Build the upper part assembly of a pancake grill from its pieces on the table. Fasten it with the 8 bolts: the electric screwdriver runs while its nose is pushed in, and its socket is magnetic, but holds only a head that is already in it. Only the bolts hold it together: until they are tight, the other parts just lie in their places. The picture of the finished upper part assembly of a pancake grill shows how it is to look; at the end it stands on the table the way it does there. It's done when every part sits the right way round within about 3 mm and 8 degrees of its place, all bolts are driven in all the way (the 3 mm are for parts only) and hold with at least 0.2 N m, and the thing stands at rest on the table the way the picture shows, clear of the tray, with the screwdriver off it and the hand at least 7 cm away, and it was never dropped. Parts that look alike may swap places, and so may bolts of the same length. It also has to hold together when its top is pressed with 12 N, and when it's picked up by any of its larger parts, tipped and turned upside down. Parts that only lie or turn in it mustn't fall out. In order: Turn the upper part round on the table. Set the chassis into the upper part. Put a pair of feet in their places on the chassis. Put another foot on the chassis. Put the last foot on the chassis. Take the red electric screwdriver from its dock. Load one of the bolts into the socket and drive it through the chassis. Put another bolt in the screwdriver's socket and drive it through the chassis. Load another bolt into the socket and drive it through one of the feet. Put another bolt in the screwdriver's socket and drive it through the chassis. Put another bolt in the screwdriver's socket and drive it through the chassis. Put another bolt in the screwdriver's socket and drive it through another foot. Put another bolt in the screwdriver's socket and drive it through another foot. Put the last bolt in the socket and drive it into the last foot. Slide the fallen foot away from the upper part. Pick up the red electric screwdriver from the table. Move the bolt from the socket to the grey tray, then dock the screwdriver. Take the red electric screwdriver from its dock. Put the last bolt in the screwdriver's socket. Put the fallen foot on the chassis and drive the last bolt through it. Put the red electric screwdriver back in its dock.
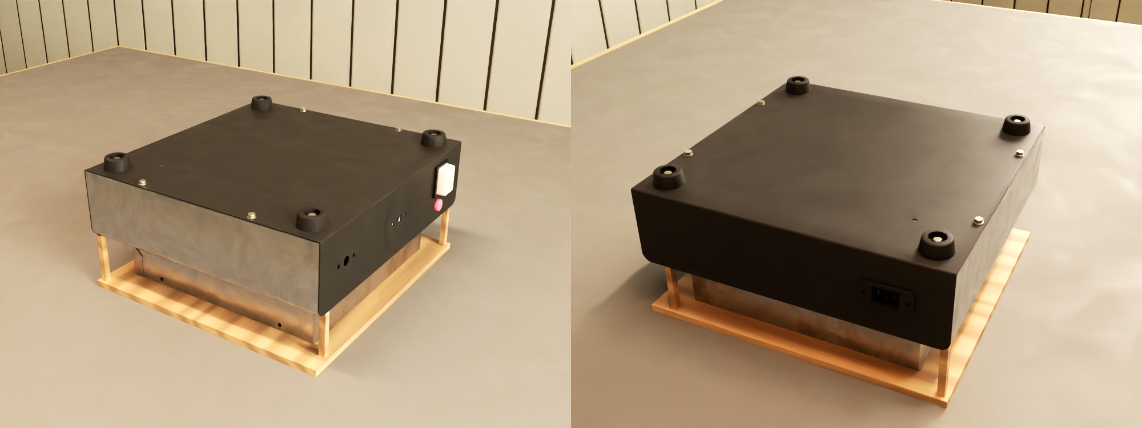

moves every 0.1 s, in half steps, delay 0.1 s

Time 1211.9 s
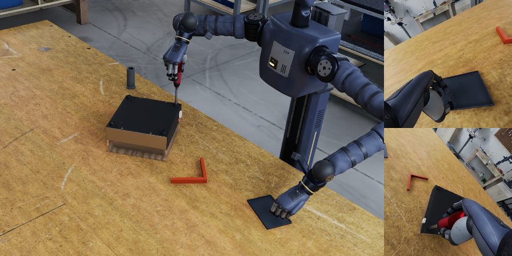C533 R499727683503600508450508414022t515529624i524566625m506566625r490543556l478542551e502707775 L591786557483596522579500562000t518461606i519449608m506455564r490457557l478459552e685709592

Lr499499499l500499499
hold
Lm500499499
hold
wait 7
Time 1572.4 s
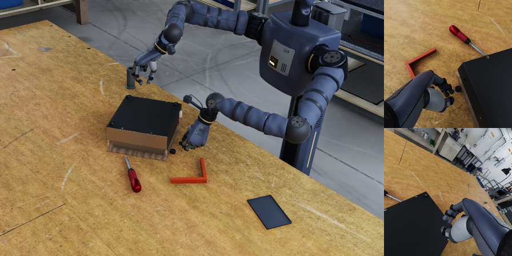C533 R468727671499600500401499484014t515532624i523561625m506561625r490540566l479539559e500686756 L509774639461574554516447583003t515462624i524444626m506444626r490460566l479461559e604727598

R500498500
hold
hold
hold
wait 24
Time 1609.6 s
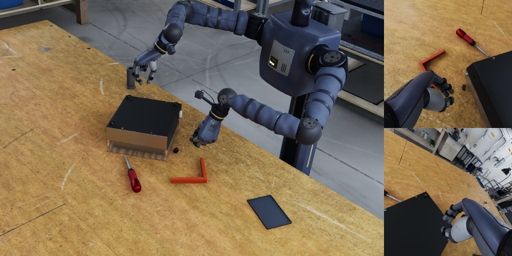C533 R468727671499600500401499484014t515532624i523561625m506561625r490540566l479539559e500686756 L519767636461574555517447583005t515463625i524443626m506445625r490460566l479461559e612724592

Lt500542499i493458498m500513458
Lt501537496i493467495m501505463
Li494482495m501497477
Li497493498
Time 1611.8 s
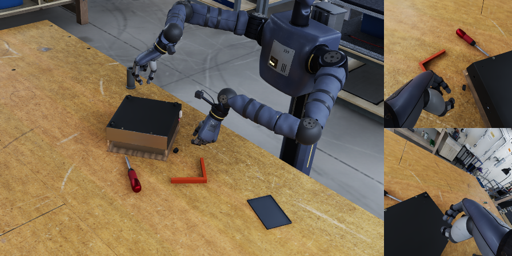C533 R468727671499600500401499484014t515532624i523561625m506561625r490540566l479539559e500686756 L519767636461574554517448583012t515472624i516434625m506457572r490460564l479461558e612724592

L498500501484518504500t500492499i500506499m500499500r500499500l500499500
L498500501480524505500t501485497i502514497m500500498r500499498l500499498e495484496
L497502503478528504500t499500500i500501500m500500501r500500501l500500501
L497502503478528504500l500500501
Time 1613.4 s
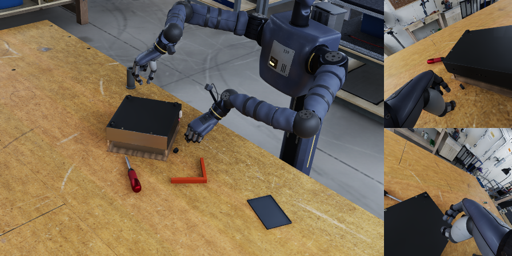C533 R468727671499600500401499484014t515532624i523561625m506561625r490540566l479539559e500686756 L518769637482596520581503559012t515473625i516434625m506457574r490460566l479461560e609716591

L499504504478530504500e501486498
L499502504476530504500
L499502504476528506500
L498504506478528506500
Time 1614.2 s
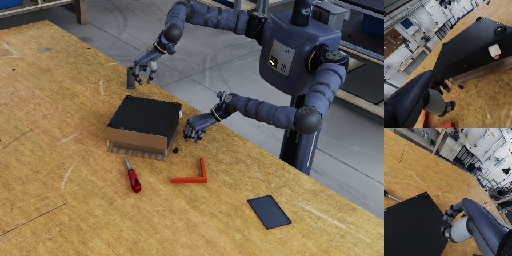C533 R468727671499600500401499484014t515532624i523561625m506561625r490540566l479539559e500686756 L517771638479598494597522514012t515473625i516434625m506457574r490460566l479461560e609712590

L495506505478530506500
L495506505476530504500
L495506505476528504500
L495506505478528504500e496484501
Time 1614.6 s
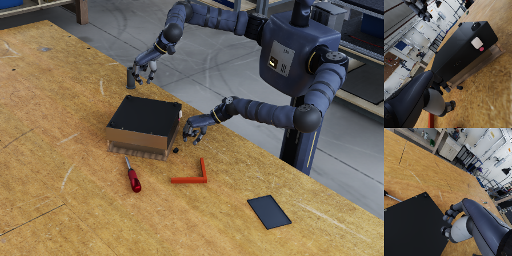C533 R468727671499600500401499484014t515532624i523561625m506561625r490540566l479539559e500686756 L515772638473595482596525489012t515473625i516434625m506457574r490460566l479461560e608710590

L495506503478530504500
L496506501476530506500
L497508503476528506500
L495506503478528504500
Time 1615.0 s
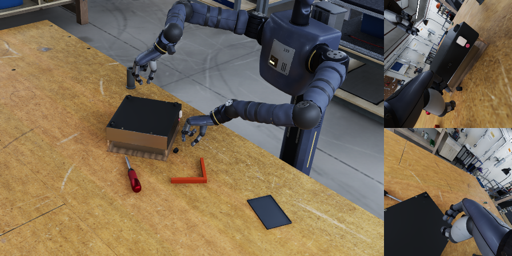C533 R468727671499600500401499484014t515532624i523561625m506561625r490540566l479539559e500686756 L514773639465589473590524464012t515473625i516434625m506457574r490460566l479461560e608707590

L495508503478530504500
L495506503476530504500
L495506503476528504500
L493506502478528504500
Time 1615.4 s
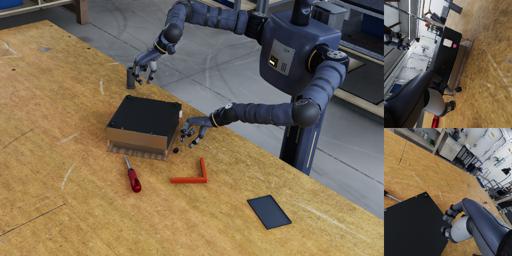C533 R468727671499600500401499484014t515532624i523561625m506561625r490540566l479539559e500686756 L512774639455583466579519442012t515473625i516434625m506457574r490460566l479461560e606705591

L496508501480526505500e491486504
L498506499482522503500
L499504502489514503500
L498502501493510502500
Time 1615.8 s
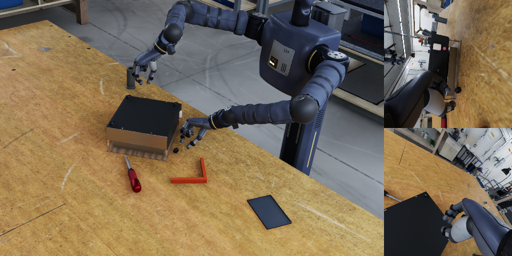C533 R468727671499600500401499484014t515532624i523561625m506561625r490540566l479539559e500686756 L511776639446576463566511425012t515473625i516434625m506457574r490460566l479461560e605702591

hold
hold
hold
hold
hold
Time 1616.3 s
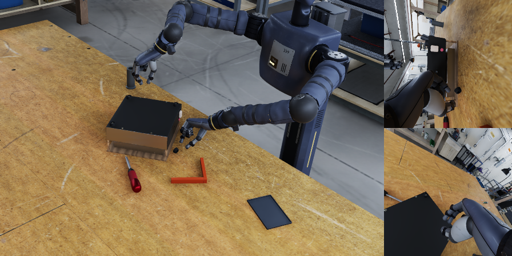C533 R468727671499600500401499484014t515532624i523561625m506561625r490540566l479539559e500686756 L511776639444574464562509422012t515473625i516434625m506457574r490460566l479461560e604702592

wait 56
L498500499
L496502501
L491506504
L486512505
L482516505
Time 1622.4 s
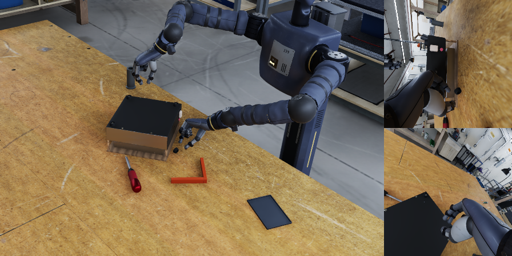C533 R468727671499600500401499484014t515532624i523561625m506561625r490540566l479539559e500686756 L509777640444574464562509422012t515473625i516434625m506457574r490460566l479461560e603702592

L478518504
L480518505
L484516504
L489516503
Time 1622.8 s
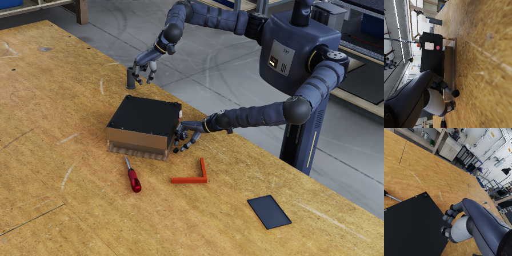C533 R468727671499600500401499484014t515532624i523561625m506561625r490540566l479539559e500686756 L505781641444574464562509422012t515473625i516434625m506457574r490460566l479461560e600705595

L493516502
L496516499
L496514499
L498510499
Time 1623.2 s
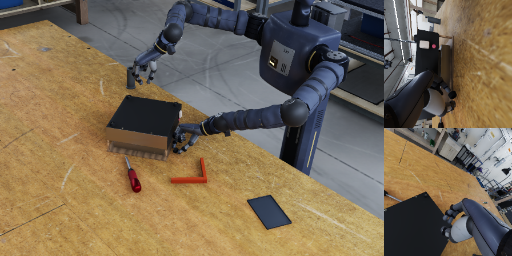C533 R468727671499600500401499484014t515532624i523561625m506561625r490540566l479539559e500686756 L503784641444574464562509422012t515473625i516434625m506457574r490460566l479461560e599709596

L498506499
L500502500
hold
hold
hold
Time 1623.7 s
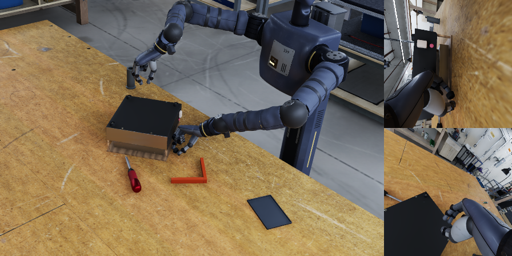C533 R468727671499600500401499484014t515532624i523561625m506561625r490540566l479539559e500686756 L503785641444574464562509422012t515473625i516434625m506457574r490460566l479461560e599710596

hold
hold
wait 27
Lt500494500i500504500
hold
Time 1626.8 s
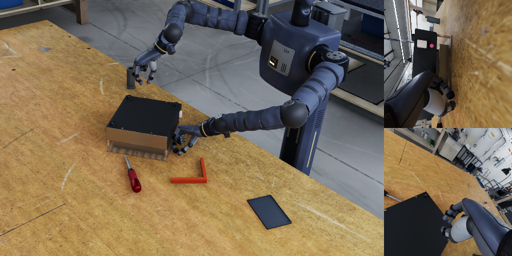C533 R468727671499600500401499484014t515532624i523561625m506561625r490540566l479539559e500686756 L503785641444574464562509422012t515473625i516434625m506457574r490460566l479461560e599710596

Lt500494500i500504500
Lt500494500i500505500
Lt500495500
Lt500495500i500505500
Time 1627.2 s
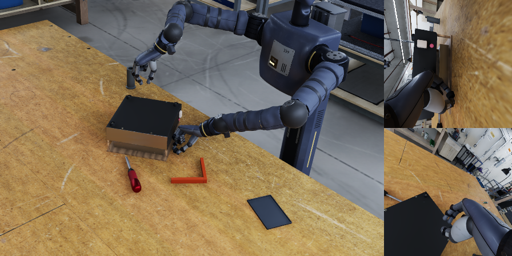C533 R468727671499600500401499484014t515532624i523561625m506561625r490540566l479539559e500686756 L503785641444574464562509422003t515466625i516439625m506457574r490460566l479461560e599710596

Lt500494500i500505500
Lt500498499i500502499
Lt501494498i501506498m500500499r500500499l500500499
Lt502490496i502510496m500500497r500500497l500500497
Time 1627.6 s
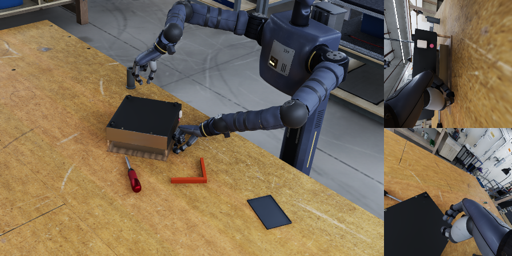C533 R468727671499600500401499484014t515532624i523561625m506561625r490540566l479539559e500686756 L503785641444574464562509422000t515462625i516442626m506457574r490460566l479461560e599710596

hold
Lt502490497i502510497m500500497r500500497l501500497
Lt501491497m500500497r500500497l501499498
Lm500500497l501499498
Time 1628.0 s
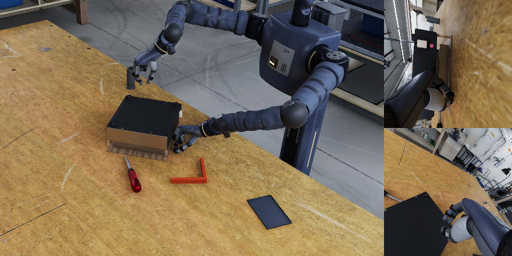C533 R468727671499600500401499484014t515532624i523561625m506561625r490540566l479539559e500686756 L503785641444574464562509422000t515461624i516443625m506457571r490460563l479461557e599710596

Lm500500497r500500497l500500498
Lt502491497m500500497l500500498
Lm500500497r500499497l500500498
Lm500500497l500499498
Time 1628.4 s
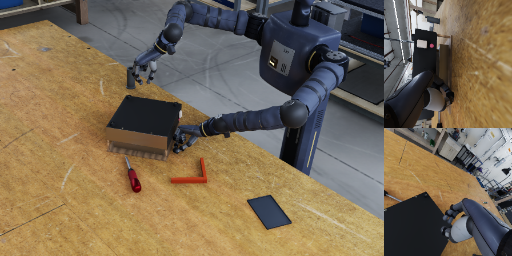C533 R468727671499600500401499484014t515532624i523561625m506561625r490540566l479539559e500686756 L503785641444574464562509422000t514460624i517443626m506456567r490460560l479460554e599710596

Lm500500497r500499498
L502498501t503491497r500499498l500499499
L504496501m500499498l500499499
L508492502r500499499
L513490506m500499499r499499499
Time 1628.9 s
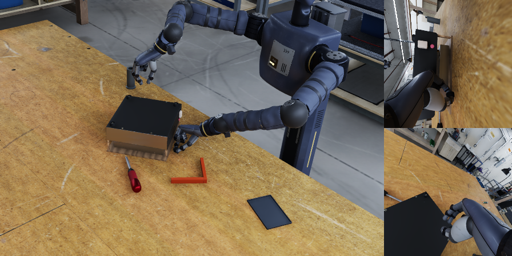C533 R468727671499600500401499484014t515532624i523561625m506561625r490540566l479539559e500686756 L504785641444574464562509422000t515460624i517443626m506456563r490459557l478458551e599710596

L522490510r499498499
L531492515
L538496519e513496491
L540498519
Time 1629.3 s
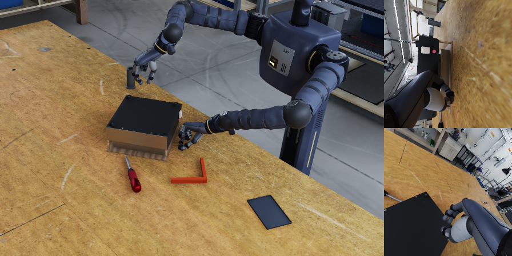C533 R468727671499600500401499484014t515532624i523561625m506561625r490540566l479539559e500686756 L509783644444574464562509422000t515460624i517443626m506455563r490457556l478458551e601709594

L538500519
L535502518i501510496
L523504513
L514508508
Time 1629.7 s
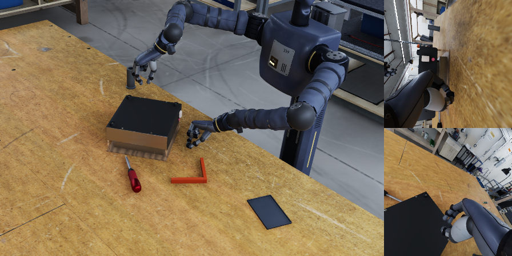C533 R468727671499600500401499484014t515532624i523561625m506561625r490540566l479539559e500686756 L517783647444574464562509422000t515461624i517443625m506455563r490457556l478458551e604710593

L509510507
L505510504t502491497
L502506501
L500504500
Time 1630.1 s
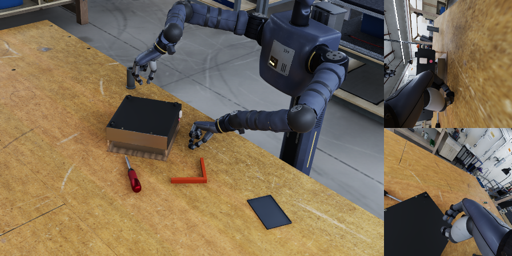C533 R468727671499600500401499484014t515532624i523561625m506561625r490540566l479539559e500686756 L518785648444574464562509422000t515461624i516443625m506455563r490457556l478458551e605712592

hold
hold
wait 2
L500500500
hold
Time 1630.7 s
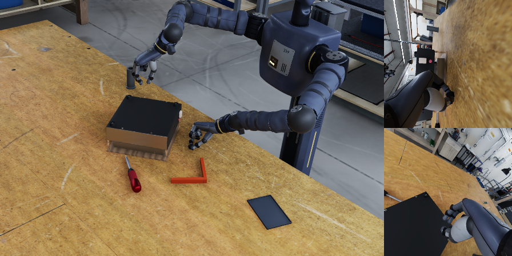C533 R468727671499600500401499484014t515532624i523561625m506561625r490540566l479539559e500686756 L518785648444574464562509422000t515461624i516443625m506455563r490457556l478458551e605713593

hold
hold
hold
hold
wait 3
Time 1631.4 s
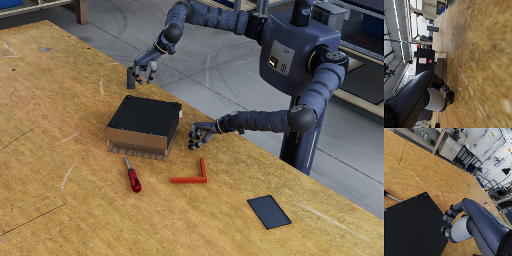C533 R468727671499600500401499484014t515532624i523561625m506561625r490540566l479539559e500686756 L518785648444574464562509422000t515461624i516443625m506455563r490457556l478458551e605713593

hold
hold
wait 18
Lt502495498i501506498
Lt500499500i500501500
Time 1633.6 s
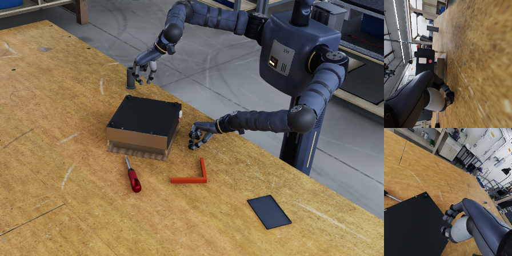C533 R468727671499600500401499484014t515532624i523561625m506561625r490540566l479539559e500686756 L518785648444574464562509422000t515461624i516443625m506455563r490457556l478458551e605713593

Lt500501500i500499500
Lt500502500i500497500
Lt500503500i499496500
Lt500508500i499494500m500500502r500501501l500501501
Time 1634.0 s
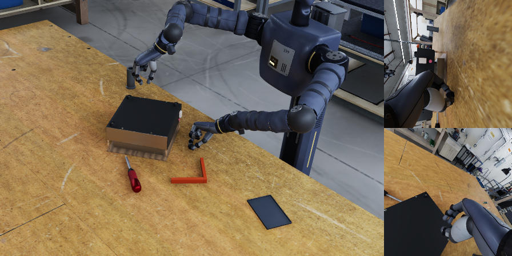C533 R468727671499600500401499484014t515532624i523561625m506561625r490540566l479539559e500686756 L518785648444574464562509422000t515463624i516442625m506455563r490457556l478458551e605713593

Lt500516500i499486500r500501502l500500503
Lt500517500i499486500m500501507r500502506l500501504
Lm500501504r500501504l501503504
Li500495500m500501508r500501507l501502505
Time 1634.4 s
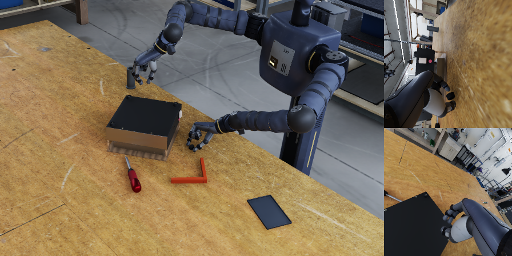C533 R468727671499600500401499484014t515532624i523561625m506561625r490540566l479539559e500686756 L518785648444574464562509422020t515477624i515429625m507456566r490458559l478459554e605713593

hold
Lt500501500r500501503
Lm500500502r500500502l500500502
Ll500500501
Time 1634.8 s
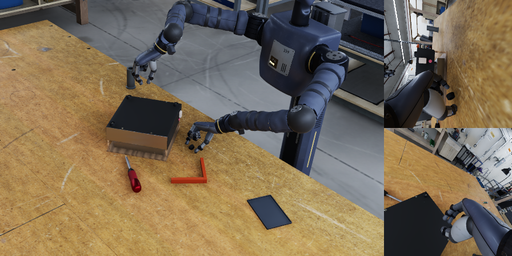C533 R468727671499600500401499484014t515532624i523561625m506561625r490540566l479539559e500686756 L518785648444574464562509422027t515483624i515424626m507457574r490460566l479461559e605713593

hold
hold
hold
hold
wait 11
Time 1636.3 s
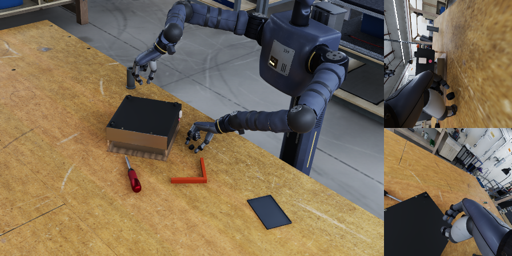C533 R468727671499600500401499484014t515532624i523561625m506561625r490540566l479539559e500686756 L518785648444574464562509422027t515483624i515424626m507457574r490460566l479461559e605713593

hold
hold
hold
hold
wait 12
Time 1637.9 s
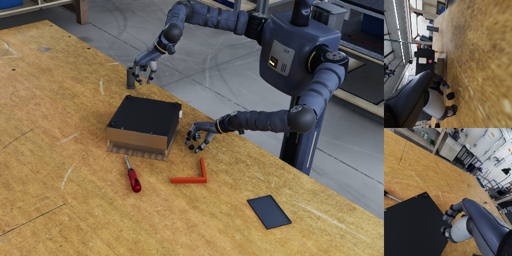C533 R468727671499600500401499484014t515532624i523561625m506561625r490540566l479539559e500686756 L518785648444574464562509422027t515483624i515424626m507457574r490460566l479461559e605713593

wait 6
L499496502
L498492506
L496488507
L493486509
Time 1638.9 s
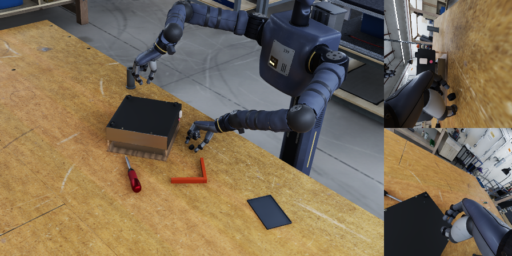C533 R468727671499600500401499484014t515532624i523561625m506561625r490540566l479539559e500686756 L518785649444574464562509422027t515483624i515424626m507457574r490460566l479461559e605712593

L493488511
L492492512
L491496512
L491498512
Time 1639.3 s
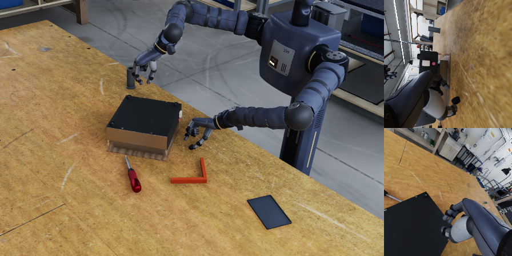C533 R468727671499600500401499484014t515532624i523561625m506561625r490540566l479539559e500686756 L516782651444574464562509422027t515483624i515424626m507457574r490460566l479461559e603711594

L491500512
L491500512
L491500510
L491498510
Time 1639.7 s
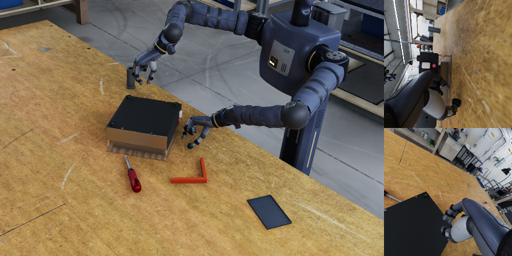C533 R468727671499600500401499484014t515532624i523561625m506561625r490540566l479539559e500686756 L514782654444574464562509422028t515483624i515424626m507457574r490460566l479461559e600711596

L493498509
L496498507
L499496504
L502492499
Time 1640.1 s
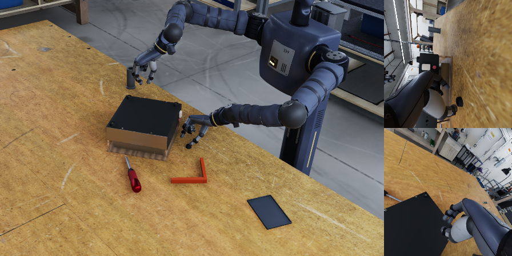C533 R468727671499600500401499484014t515532624i523561625m506561625r490540566l479539559e500686756 L513782655444574463562509422028t515483624i515424626m507457574r490460566l479461559e598711597

L507484496e501480496
L510478494
L510476492
L510480492
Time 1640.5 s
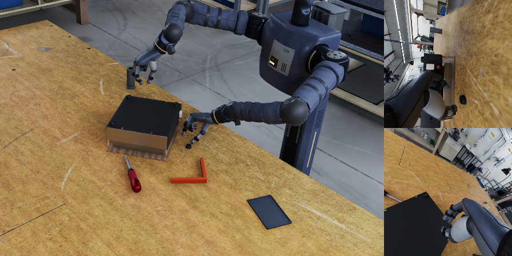C533 R468727671499600500401499484014t515532624i523561625m506561625r490540566l479539559e500686756 L514778655444574464562509422028t515483624i515424626m507457574r490460566l479461559e599708596

L506484493
L503490497
hold
hold
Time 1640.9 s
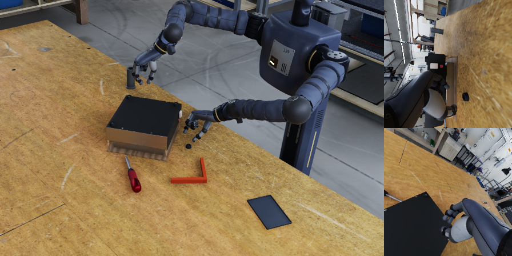C533 R468727671499600500401499484014t515532624i523561625m506561625r490540566l479539559e500686756 L515775653444574464562509422028t515483624i515424626m507457574r490460566l479461559e600705594

hold
hold
hold
hold
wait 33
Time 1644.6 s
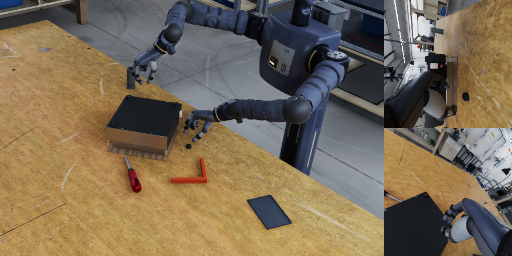C533 R468727671499600500401499484014t515532624i523561625m506561625r490540566l479539559e500686756 L515775653444574464562509422028t515483624i515424626m507457574r490460566l479461559e600705594

hold
hold
hold
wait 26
L504496501
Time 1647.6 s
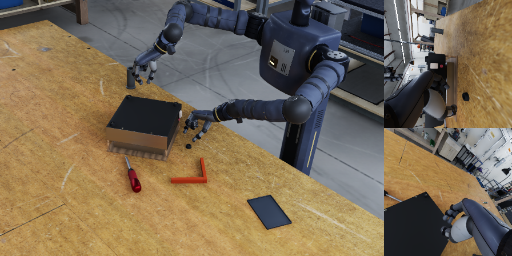C533 R468727671499600500401499484014t515532624i523561625m506561625r490540566l479539559e500686756 L515775653444574464562509422028t515483624i515424626m507457574r490460566l479461559e600705594

L508492500
L515482498
L521474498
L526466495
